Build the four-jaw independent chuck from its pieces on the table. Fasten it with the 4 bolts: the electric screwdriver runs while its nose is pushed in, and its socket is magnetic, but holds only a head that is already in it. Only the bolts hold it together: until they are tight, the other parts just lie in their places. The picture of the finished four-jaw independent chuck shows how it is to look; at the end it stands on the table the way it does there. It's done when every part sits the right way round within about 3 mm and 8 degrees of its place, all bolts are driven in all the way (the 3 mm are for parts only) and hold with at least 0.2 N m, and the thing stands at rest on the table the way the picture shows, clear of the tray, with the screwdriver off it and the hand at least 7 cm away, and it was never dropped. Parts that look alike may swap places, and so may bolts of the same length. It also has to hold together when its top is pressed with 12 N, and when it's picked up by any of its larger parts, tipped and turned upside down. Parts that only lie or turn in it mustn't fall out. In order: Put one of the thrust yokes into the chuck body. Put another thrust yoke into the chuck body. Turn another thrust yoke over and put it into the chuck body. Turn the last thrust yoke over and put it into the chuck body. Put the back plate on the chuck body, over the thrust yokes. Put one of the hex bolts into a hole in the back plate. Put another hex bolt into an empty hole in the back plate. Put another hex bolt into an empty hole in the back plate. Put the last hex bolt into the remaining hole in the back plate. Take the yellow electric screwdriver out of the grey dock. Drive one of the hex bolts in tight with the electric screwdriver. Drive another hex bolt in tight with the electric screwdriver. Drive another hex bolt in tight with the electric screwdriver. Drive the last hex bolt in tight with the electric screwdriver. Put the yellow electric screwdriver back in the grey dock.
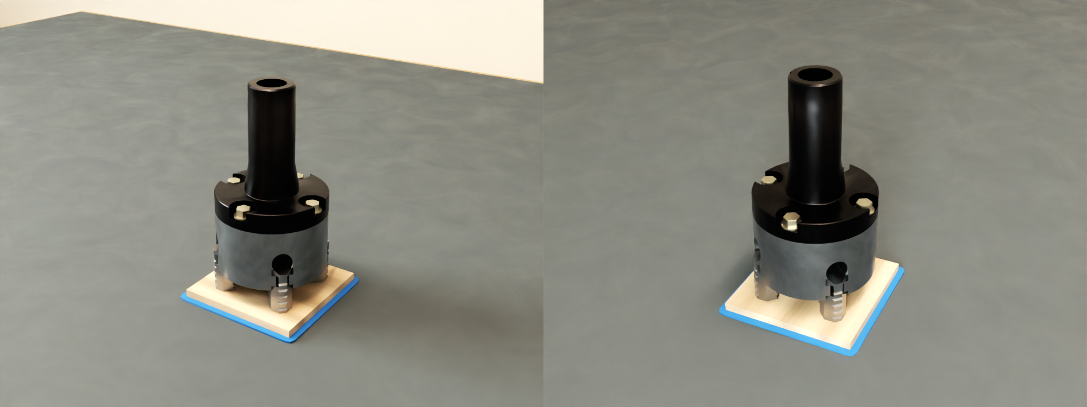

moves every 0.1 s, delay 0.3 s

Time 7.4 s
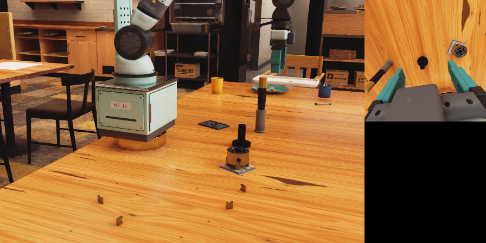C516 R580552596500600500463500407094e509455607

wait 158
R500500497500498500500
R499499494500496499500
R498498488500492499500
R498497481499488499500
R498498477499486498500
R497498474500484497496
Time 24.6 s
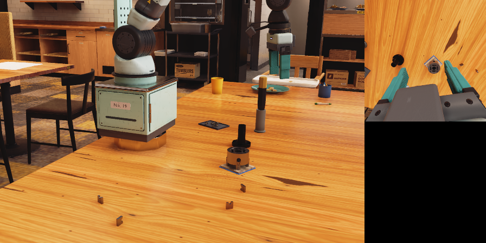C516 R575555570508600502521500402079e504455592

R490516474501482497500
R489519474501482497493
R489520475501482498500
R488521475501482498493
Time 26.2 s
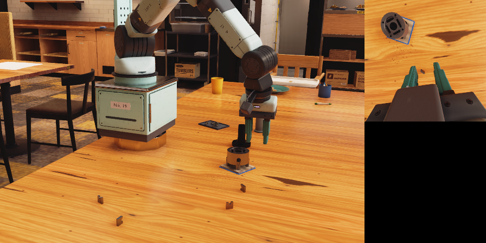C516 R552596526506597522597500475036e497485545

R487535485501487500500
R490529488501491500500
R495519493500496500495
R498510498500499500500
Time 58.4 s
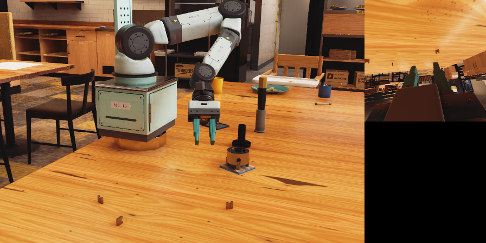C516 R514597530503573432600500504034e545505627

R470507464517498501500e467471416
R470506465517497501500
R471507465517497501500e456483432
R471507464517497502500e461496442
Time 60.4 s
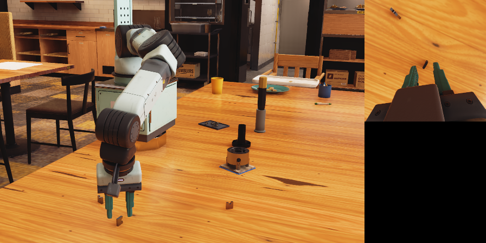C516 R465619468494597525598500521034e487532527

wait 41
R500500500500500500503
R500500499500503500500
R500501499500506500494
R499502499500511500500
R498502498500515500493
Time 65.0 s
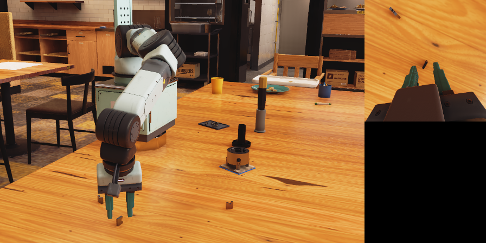C516 R465618468495597525598500521037e487532527

R497502498500517500500
R497502498500518500500
R498502498500518500500
R497503498500518500497
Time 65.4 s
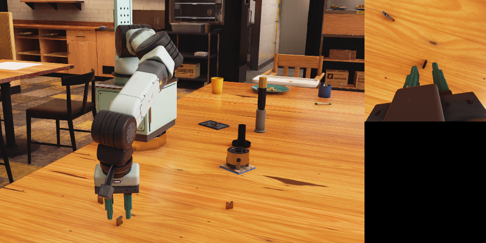C516 R465619467499597526600500503030e483533526

R498503498500517499500
R498503498500517500497
R498503499500516500500
R498504499500512500496
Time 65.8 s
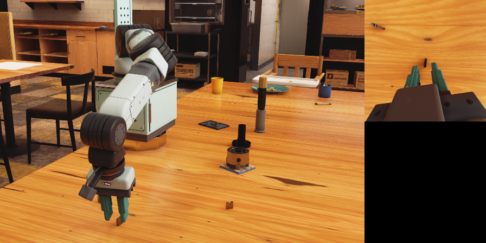C516 R463620466506597525597500476027e480534525

R499505499500508500500
R500506500
R500506500500501500500
R500505500
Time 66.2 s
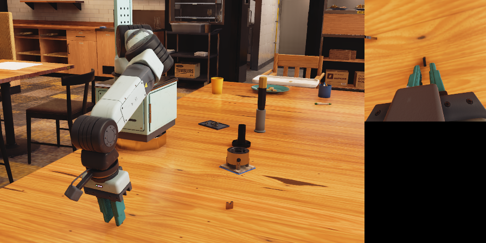C516 R463622465511597523590500456020e478535524

R501503500
R501502500
R500502500
R500502499
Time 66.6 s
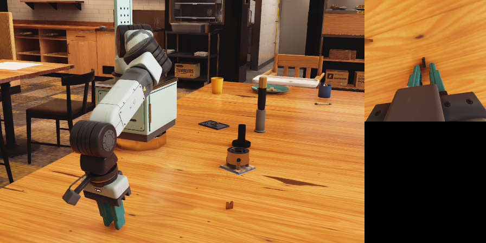C516 R463624466512597523589500454020e478537524

R500502499
R500502500
R500502500
hold
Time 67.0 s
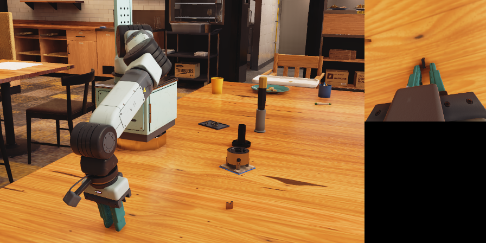C516 R463625465512597523589500454020e477537524

R500500500
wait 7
R500500500500500500480
hold
hold
hold
hold
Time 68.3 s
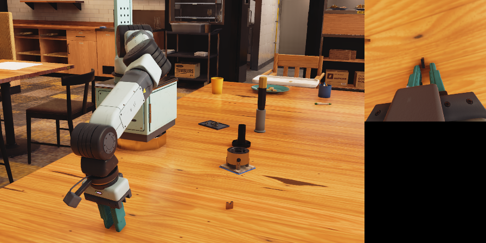C516 R463625465512597523589500454014e477537524

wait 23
R500499500
R500497501
R501493501499499500500
R505488501499497501500
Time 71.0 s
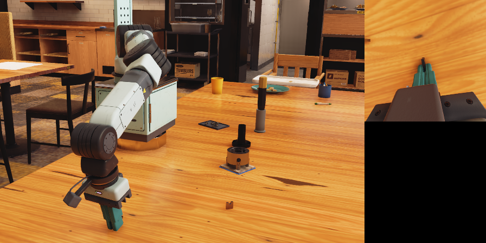C516 R463625465512597523589500454004e477537524

R510485502498493501500
R515483505496489502500
R520481507494486502500
R523482508493484503500
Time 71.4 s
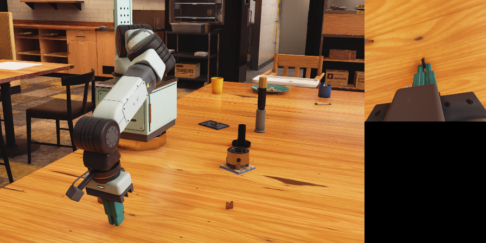C516 R465621466510597522591500459004e482533525

R524484509493484502500
R525484510493483502500
R524485510493483501500
R524486510493484501500
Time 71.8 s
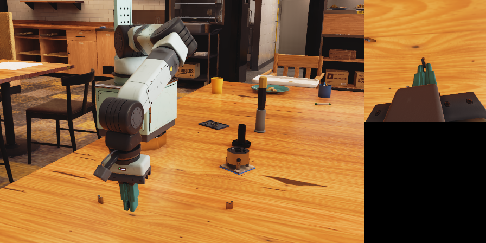C516 R475613470503599513598499481004e498521532

R524486511493483500500
R524487512493483500500
R523488512493483499500
R524488511493483499500
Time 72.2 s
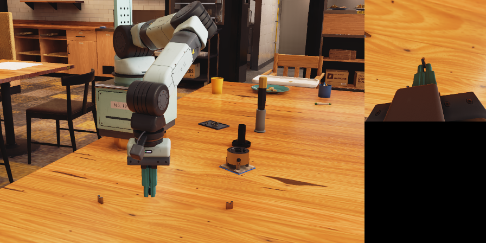C516 R485607474500600502600500506004e510511541

R523489511493483498500
R522490511493483498500
R521491512493483497500
R521491514494483496500
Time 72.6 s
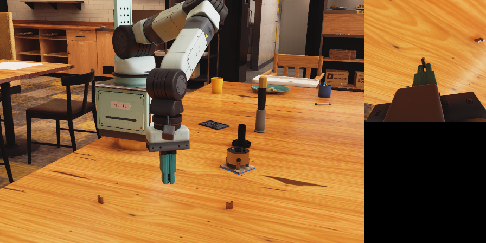C516 R495601479503600491595500532004e516500550

R520492514494484496500
R521492514494483496500
R521493514494483496500
R520493514495483495500
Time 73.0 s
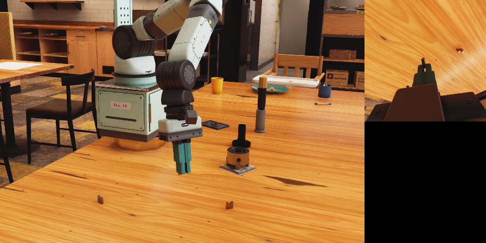C516 R504598485512598483583500555004e517490557

R519494515495483494500
R518494515495483494500
R518494516496483494500e493488504
R518494517496483493500
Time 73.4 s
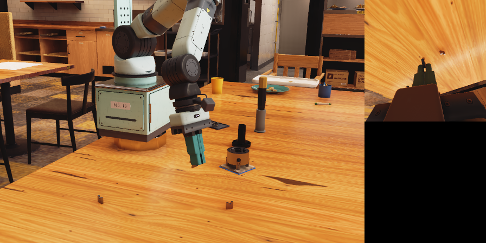C516 R513595492524595479566500575004e513481560

R517495516496483493500
R516496516497483493500
R517496517497483493500
R517496516498483493500
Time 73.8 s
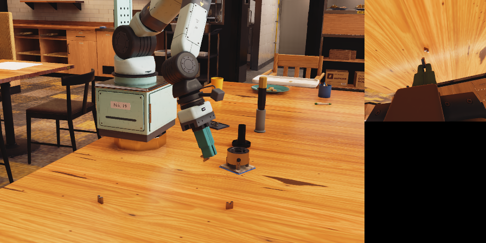C516 R521592499538591481545500589004e509476561

R516497517498483493500
R515497517499482492500
R515497518499483492500
R514497518500483493500
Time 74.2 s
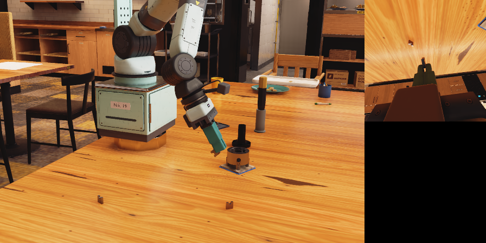C516 R529590507553584490518500598004e507475560

R515498518500483493500
R514499517501483492500
R513499518501483492500
R512498518501483493500
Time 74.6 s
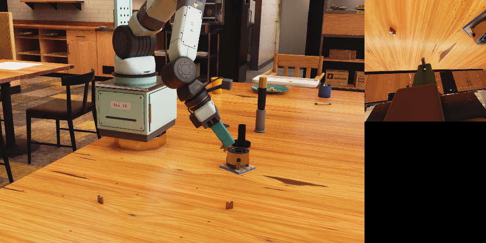C516 R535589514561579503495500600004e505476558

R513499518502483493500
R512500519503483492500
R511501519503483492500
R511501519503483493500
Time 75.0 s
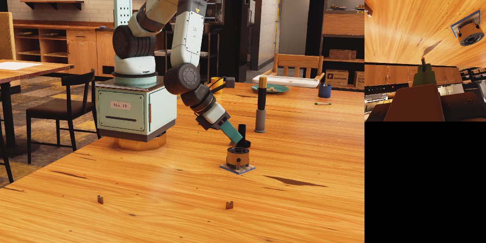C516 R540589522567571522469500595004e505479555

R511501520504483494500
R510502519505483494500e508516495
R510503519505483494500
R509504520505483494500
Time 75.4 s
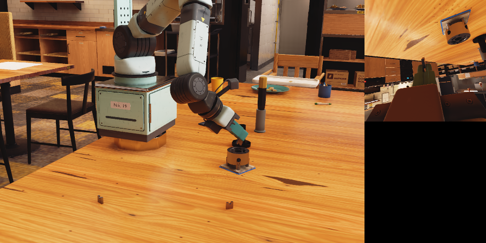C516 R545589531565563542445500584004e506485551

R509504520505483494500
R509503519506484495500
R509504520506483495500
R507505519506483496500
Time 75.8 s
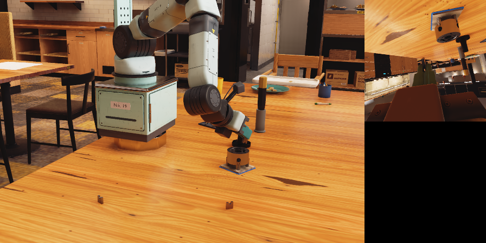C516 R549591539557553563426500567004e510493549

R507506520507483496500
R506507520507484497500
R506509521507483497500
R506509521507483497500
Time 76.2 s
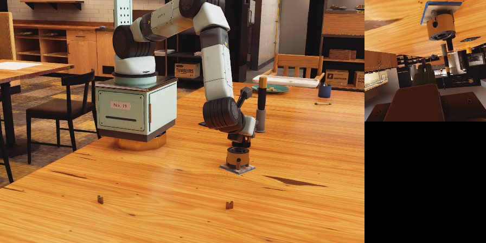C516 R552593548541543580411500546004e514502547

R505510520507483498500e505527497
R504511518507485498500e500526494
R504511515506487499500e501526496
R503511512504490499500
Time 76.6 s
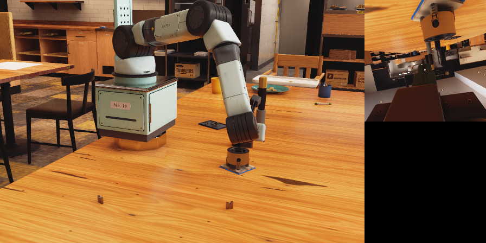C516 R555597557520533592402500521004e518513547

R502510508502494500500
R502508504501498500500
R501504501
R500502500500500500500
